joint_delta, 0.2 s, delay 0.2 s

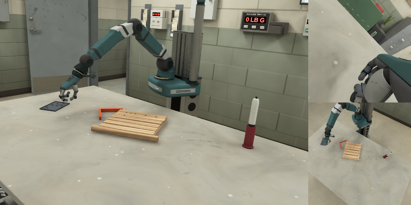R joints -14 43 85 16 -6, 710 172 60, 1 -6 -100, 95 32 -1, 4, tips 17 34 107, 18 61 108, 6 43 74. Torso joints 508. Base. Camera 905 1599 501, -42 -86 -29, -90 42 6

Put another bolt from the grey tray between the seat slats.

R569582363549494499t500501499i500499500m500500500 B500500500
